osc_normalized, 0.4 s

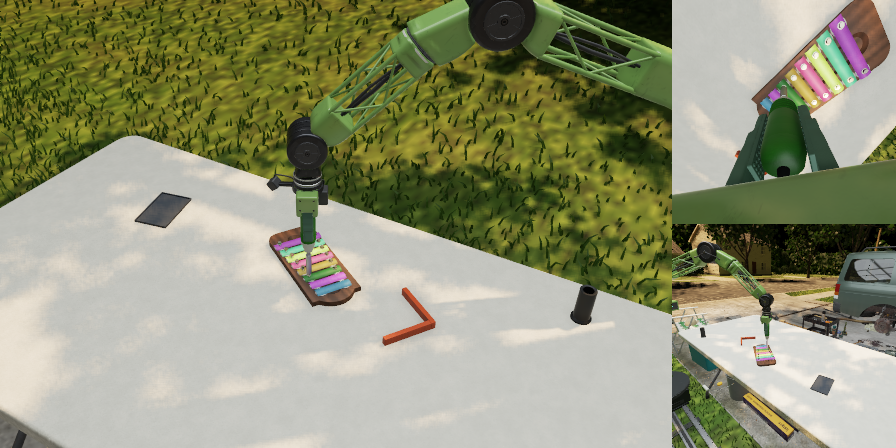R 1047 200 149, 0 1 -100, 13 -99 -1, 35. Base. Camera 812 1473 1123, 11 -80 -59, -99 -14 1

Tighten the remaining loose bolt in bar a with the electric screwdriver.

[-0.004, -0.002, 0.023, -0.002, 0.005, 0.255, 0.61, 0.000, 0.000, 0.000]
